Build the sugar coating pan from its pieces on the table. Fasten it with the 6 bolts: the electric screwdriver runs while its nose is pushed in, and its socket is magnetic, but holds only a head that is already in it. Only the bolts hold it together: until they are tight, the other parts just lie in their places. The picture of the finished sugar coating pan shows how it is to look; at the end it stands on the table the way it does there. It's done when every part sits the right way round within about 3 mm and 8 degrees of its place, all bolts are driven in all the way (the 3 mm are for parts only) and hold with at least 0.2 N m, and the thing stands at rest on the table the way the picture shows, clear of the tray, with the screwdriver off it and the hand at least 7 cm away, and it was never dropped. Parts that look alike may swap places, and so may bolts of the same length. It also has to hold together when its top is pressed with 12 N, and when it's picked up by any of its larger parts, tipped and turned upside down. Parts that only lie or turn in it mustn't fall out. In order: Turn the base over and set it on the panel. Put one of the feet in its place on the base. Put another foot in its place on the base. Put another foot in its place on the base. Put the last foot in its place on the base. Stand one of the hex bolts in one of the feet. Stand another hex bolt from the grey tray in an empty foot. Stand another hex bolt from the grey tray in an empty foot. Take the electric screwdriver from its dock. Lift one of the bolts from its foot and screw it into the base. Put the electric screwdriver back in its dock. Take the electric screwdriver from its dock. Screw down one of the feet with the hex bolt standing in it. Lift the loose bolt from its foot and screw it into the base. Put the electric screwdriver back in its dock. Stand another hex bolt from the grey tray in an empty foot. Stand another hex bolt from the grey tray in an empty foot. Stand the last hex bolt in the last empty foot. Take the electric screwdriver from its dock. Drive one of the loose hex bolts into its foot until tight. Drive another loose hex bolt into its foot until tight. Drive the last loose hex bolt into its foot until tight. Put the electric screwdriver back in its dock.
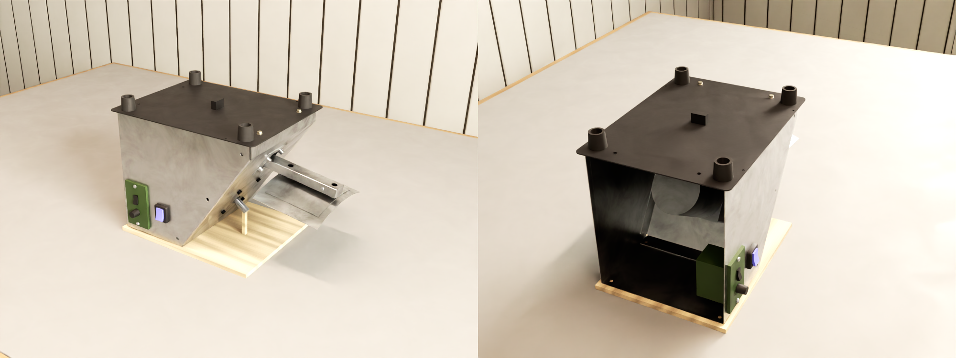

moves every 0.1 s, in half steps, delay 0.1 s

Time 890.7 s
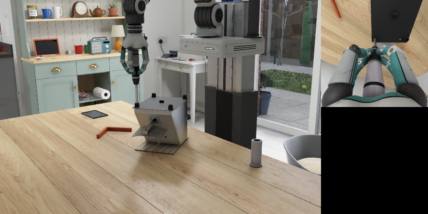C515 R474560629498600499527500404025t500480646i520494646m512517646r488517646l481494646e527437694

Rt502514492
Rt502514492
Rt502514492
Rt502514492
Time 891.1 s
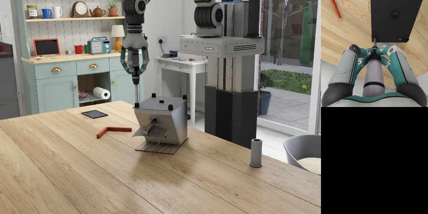C515 R474560629498600499527500404025t500480646i520494646m512517646r488517646l481494646e527437694

Rt502514492
Rt502514492
Rt502514492
Rt502514492
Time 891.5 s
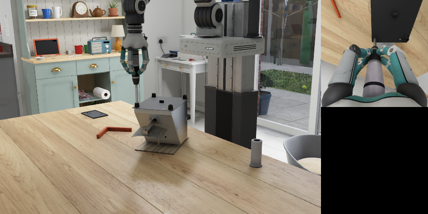C515 R474560629498600499527500404025t500480646i520494646m512517646r488517646l481494646e527437694

Rt502514492
Rt502514492
Rt502514492
Rt502514492
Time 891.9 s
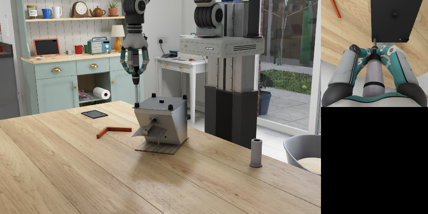C515 R474560629498600499527500404025t500480646i520494646m512517646r488517646l481494646e527437694

Rt502514492
Rt502514492
Rt502514492
Rt502514492
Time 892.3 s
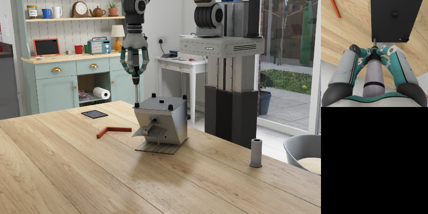C515 R474560629498600499527500404025t500480646i520494646m512517646r488517646l481494646e527437694

Rt502514492
Rt502514492
Rt502514492
Rt502514492
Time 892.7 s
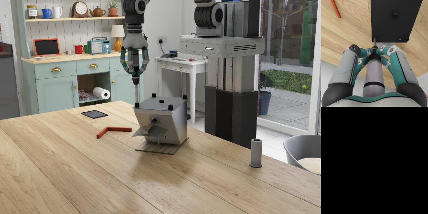C515 R474560629498600499527500404025t500480646i520494646m512517646r488517646l481494646e527437694

Rt502514492
Rt502514492
Rt502514492
Rt502514492
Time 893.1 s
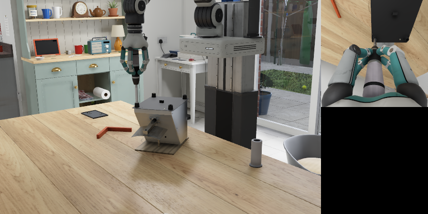C515 R474560629498600499527500404025t500480646i520494646m512517646r488517646l481494646e527437694

Rt502514492
Rt502514492
Rt502514492
Rt502514492
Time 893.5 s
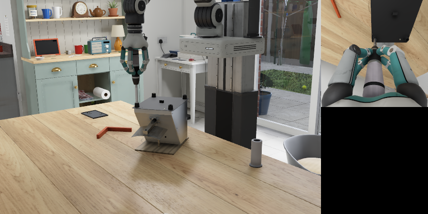C515 R474560629498600499527500404025t500480646i520494646m512517646r488517646l481494646e527437694

Rt502514492
Rt502514492
Rt502514492
Rt502514492
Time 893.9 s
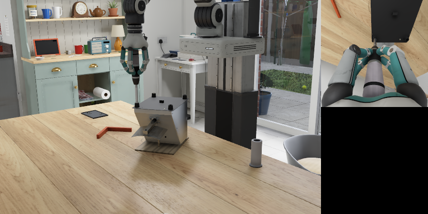C515 R474560629498600499527500404025t500480646i520494646m512517646r488517646l481494646e527437694

Rt502514492l527510480
Rt502514492
Rt502514492
Rt502514492
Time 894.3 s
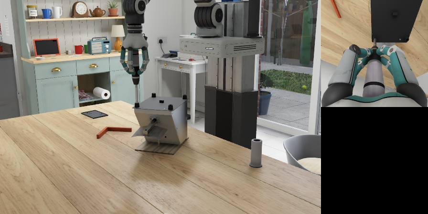C515 R474560629498600499527500404025t500480646i520494646m512517646r488517646l481494646e527437694

Rt502514492
Rt502514492
Rt502514492
Rt502514492
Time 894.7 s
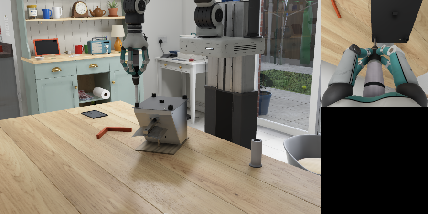C515 R474560629498600499527500404025t500480646i520494646m512517646r488517646l481494646e527437694

Rt502514492
Rt502514492
Rt502514492
Rt502514492
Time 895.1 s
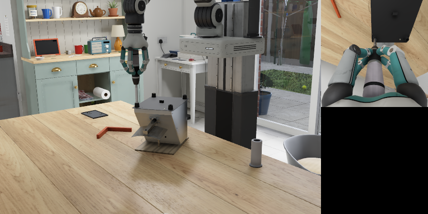C515 R474560629498600499527500404025t500480646i520494646m512517646r488517646l481494646e527437694

Rt502514492
Rt502514492
Rt502514492
Rt502514492
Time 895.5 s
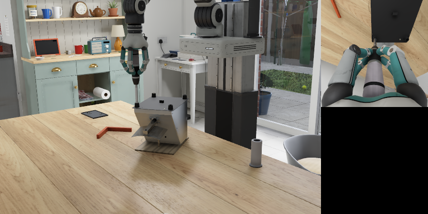C515 R474560629498600499527500404025t500480646i520494646m512517646r488517646l481494646e527437694

Rt502514492l527509480
Rt502514492
Rt502514492
Rt502514492
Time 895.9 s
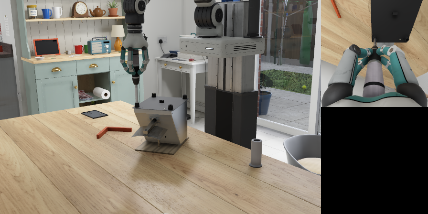C515 R474560629498600499527500404025t500480646i520494646m512517646r488517646l481494646e527437694

Rt502514492
Rt502514492
Rt502514492
Rt502514492i475512482l527509481
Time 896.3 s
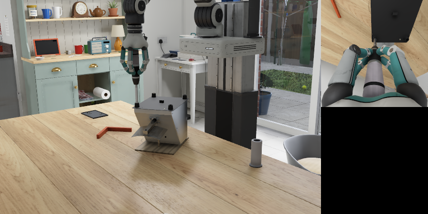C515 R474560629498600499527500404025t500480646i520494646m512517646r488517646l481494646e527437694

Rt502514492
Rt502514492
Rt502514492
Rt502514492
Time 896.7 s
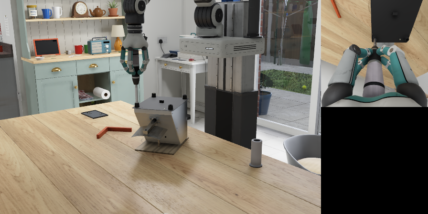C515 R474560629498600499527500404025t500480646i520494646m512517646r488517646l481494646e527437694

Rt502514492
Rt502514492
Rt502514492
Rt502514492
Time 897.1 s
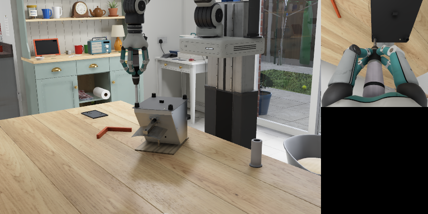C515 R474560629498600499527500404025t500480646i520494646m512517646r488517646l481494646e527437694

Rt502514492
Rt502514492
Rt502514492
Rt502514492
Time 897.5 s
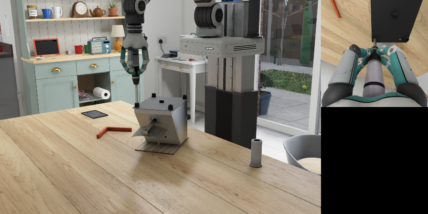C515 R474560629498600499527500404025t500480646i520494646m512517646r488517646l481494646e527437694

R501502503t502514492
R501504503t502514492
R501506503t502514492
Rt502514492
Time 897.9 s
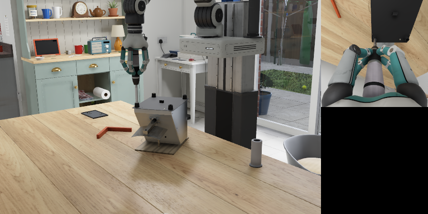C515 R474560629498600499527500404025t500480646i520494646m512517646r488517646l481494646e527437694

Rt502514492
R502506504t502514492
Rt502514492
Rt502514492
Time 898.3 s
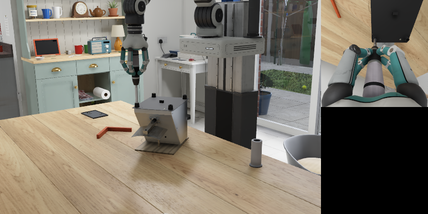C515 R474561629498600499527500404025t500480645i520494646m512517646r488517646l481494646e526438694

R499504504t502514492
R499506504t502514492
Rt502514493i474512482
R502506504t502514493
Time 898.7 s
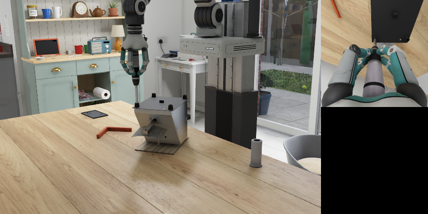C515 R474561629498600499527500404025t500480645i520494646m512517646r488517646l481494646e526438694

R502506504t502514492r512484489
Rt502514492
R501508503t502514492
Rt502514492
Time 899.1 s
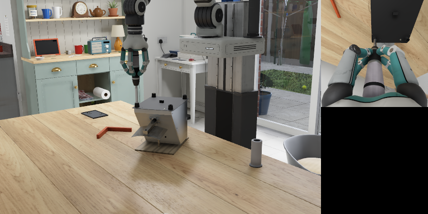C515 R474561629498600499527500404025t500480645i520494646m512517646r488517646l481494646e526438694

Rt502514492
Rt502514492
R501506506t502514493
R501508506t502514493
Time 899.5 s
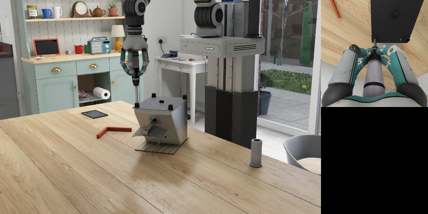C515 R474562629498600499527500404025t500480645i520494646m512517645r488517646l481494646e526438694

Rt502514493
Rt502514492
Rt502514492
Rt502514492
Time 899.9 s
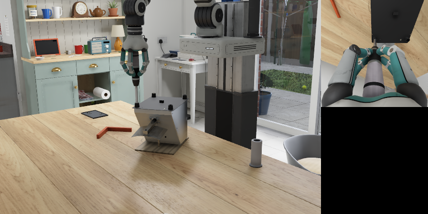C515 R474562629498600499527500404025t500480646i520494646m512517645r488517646l481494646e526438694

Rt502514492
Rt502514492
Rt502514493
Rt502514493
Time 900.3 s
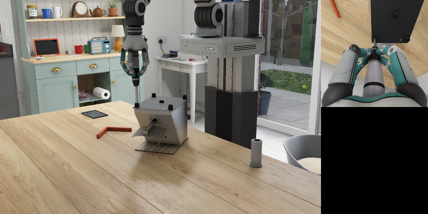C515 R474562629498600499527500404025t500480645i520494646m512517645r488517646l481494646e526438694

Rt502514492
Rt502514492
R502508504t502514492
Rt502514492
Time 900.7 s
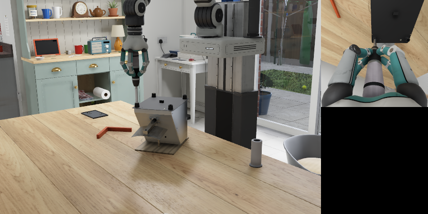C515 R474562629498600499527500404025t500480645i520494646m512517645r488517646l481494646e526438694

Rt502514492
R501508503t502514492
Rt502514493
Rt502514493
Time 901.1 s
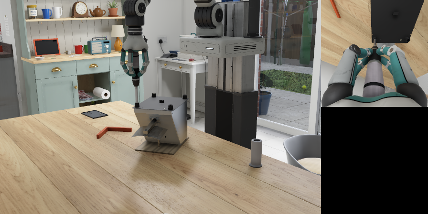C515 R474562629498600499527500404025t500480645i520494646m512517645r488517646l481494646e526438693

Rt502514492
Rt502514492
Rt502514492
Rt502514492l527508481
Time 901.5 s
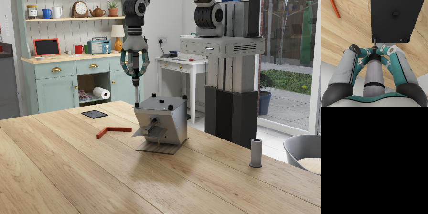C515 R474562629498600499527500404025t500479645i520494646m512517645r488517646l481494646e526438693

R501508506t502514492
Rt502514492
Rt502514493
Rt502514493l527509481
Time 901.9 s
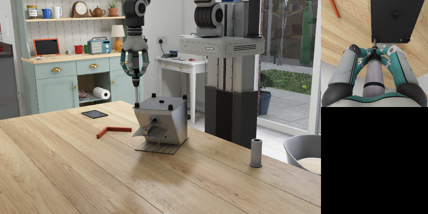C515 R474562629498600499527500404025t500480645i520494646m512517645r488517646l481494646e526438693

Rt502514493
Rt502514492
Rt502514492i475516481m479477479r508481489l529502481
R501506503t503514492i478522482m474481480r501477490l530494482
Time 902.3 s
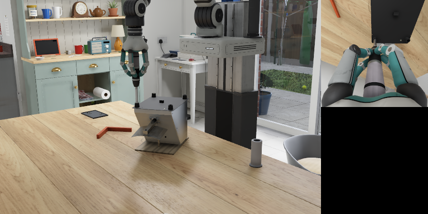C515 R474563629498600499528500404026t500480646i517488645m519511645r496521646l480503645e526438693

Rt503514492i482527482m471486480r496474489l531487481
R501506503t503514492i482527482m471486481r497474489l532487480
Rt503515492i481527482l534488479
Rt503515492m476482480r505477488l535493479
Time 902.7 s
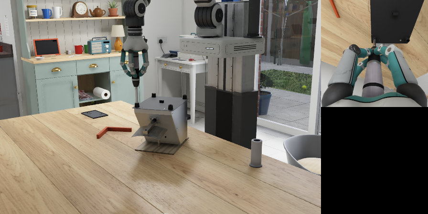C515 R474563629499600499528500404025t500479646i516490645m514513644r490519646l478498646e526438693

Rt502516492i479515483m482479480r513482488l535502478
Rt502517491i482501489m484479481r516484488l535506477
R499508504t502517491i484496492r516485488l535507477
Rt502517491i483495492m485479482r517485488l535508477
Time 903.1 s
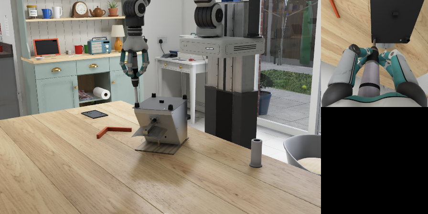C515 R474563629498600499528500404025t500478646i515507641m507516644r483514647l477491646e526438693

Rt502517491i483494492l535508476
Rt502517491i482492492r517485488l536508476
Rt502517491i482491492m485480483l536509476
Rt502517490i482490492r517484487l536509475
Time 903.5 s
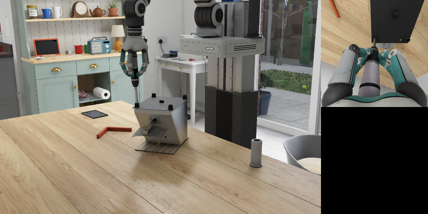C515 R474563629498600499527499404024t500478646i516506642m508515644r485515647l477492646e526438693

Rt502518490i481489492m484481483r517484487
R501510506t501518490i481488492
Rt501518490i480487492m483482484r517484487l536509475
Rt501518490i480485492
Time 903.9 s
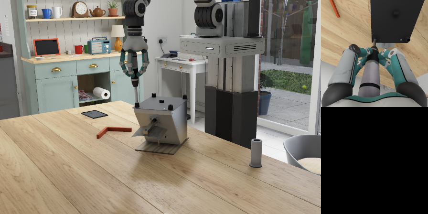C515 R474563629498600499527499404024t500478646i516504642m509515644r486516647l477493646e526438693

Rt501518490i480484492m483483484
Rt501518490r517484487
Rt501518490i479484491m482484484l536509474
Rt501518490
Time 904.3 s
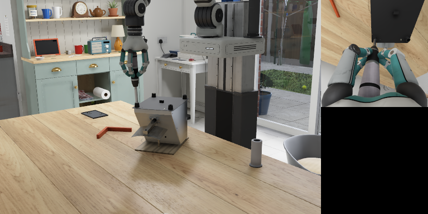C515 R474563629498600498527499404024t500478646i517503643m510514644r487516647l477494646e526438693

Rt501518490m482485485
Rt501518490
Rt501519490
Rt501519490
hold
R502508504m481486485r517484486
hold
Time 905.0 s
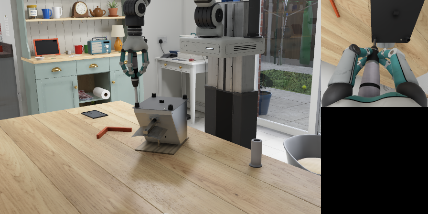C515 R474563629498600498527499404024t500478646i517503643m510514644r487516647l477494646e526438693

Rt500519489
hold
Rm481487485r517483486
R501508506
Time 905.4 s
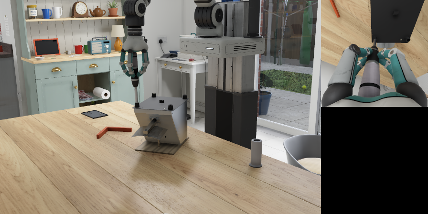C515 R474563629498600499527499404024t500478646i517502643m510514644r487516646l477494646e526438693

Rm481487486
Rl536509475
Rm480488486
R501504506
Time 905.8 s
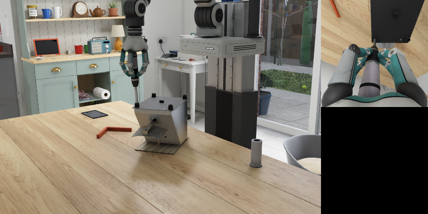C515 R474563629498600499527499404024t500478646i517503643m510514644r487516646l477494646e526438693

R499496504
R501494503503500499500
hold
Rt500520488i480485491m480489486r518483485
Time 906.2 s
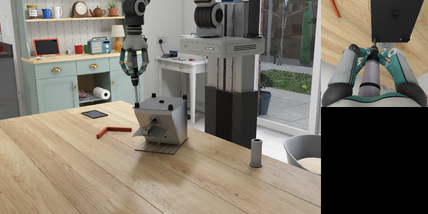C515 R474561629498600500527500404024t500478646i517502643m509515644r487516646l477494646e526438693

R501500506
hold
Ri480485492m480489487
hold
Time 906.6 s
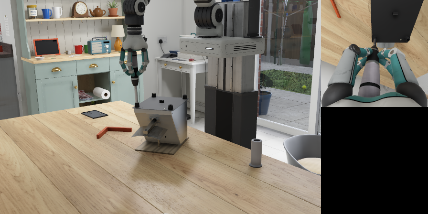C515 R474561629498600500527500404024t500478646i517502643m509515644r487516646l477494646e526438694

Rt499520489m480490487r518482485
hold
Rt499520488
Rt499520488
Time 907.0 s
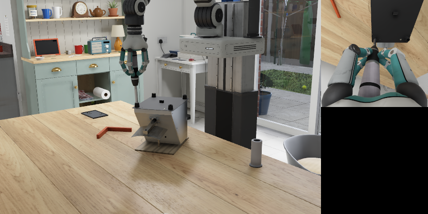C515 R474561629498600499527500404024t500478646i517502643m509515645r487516646l477494646e526438694

Rt499520488r518482484
Rt499520488i481484492m479491487
Rt499520488
Rt499520488
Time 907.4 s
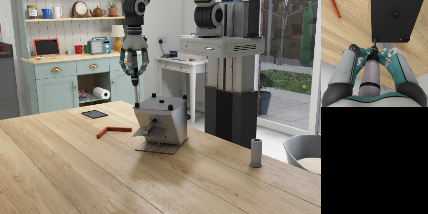C515 R474561629498600499527500404024t500478646i517502643m509515645r487516646l477494646e526438694

Rt499520488m480491488
Rt499520488
Rt499520488i481485493
Rt499520488
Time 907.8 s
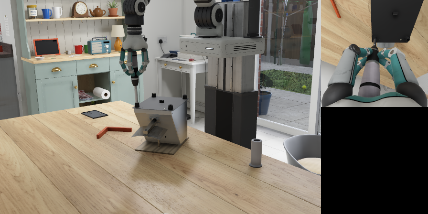C515 R474561629498600499527500404024t500478646i517502643m509515645r487516646l477494646e526438694

Rt499520488m481491488
Rt499520488r518481484l535509475
Rt498520488
Rt498521487
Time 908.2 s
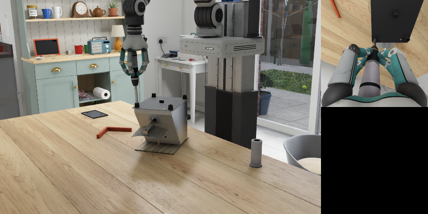C515 R474561629498600499527500404024t500478646i517502643m509515645r487516646l477494646e526438694

Rt498521487i482484493r519481483
Rt498520488m481491489
Rt498520488
Rt498520488
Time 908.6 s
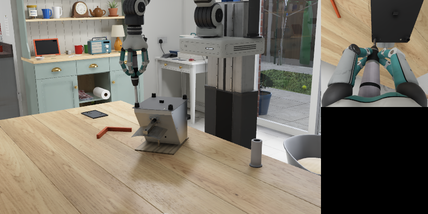C515 R474561629498600500527500404024t500478646i517502643m509515645r488517646l477495646e526438694

Rt498520487m481492489
Rt498520487
Rt498521487
Rt498521487
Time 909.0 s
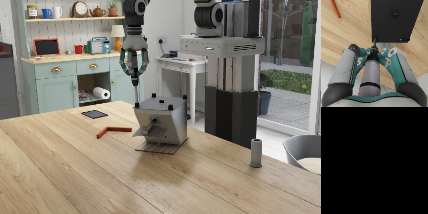C515 R474561629498600499527500404024t500478646i517502643m509515645r488517646l477495646e526438694

Rt498521488m482492489r518480483
Rt498520488
Rt498520488
Rt498521488
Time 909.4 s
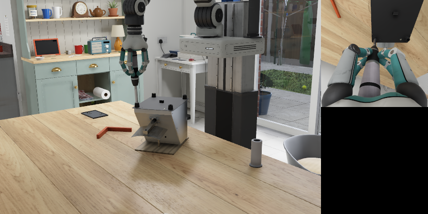C515 R474561629498600499527500404024t500478646i517502643m509515645r488517646l477495646e526438694

Rt498521488
Rt498520488m482492490
Rt498521488i482485494
Rt498521488
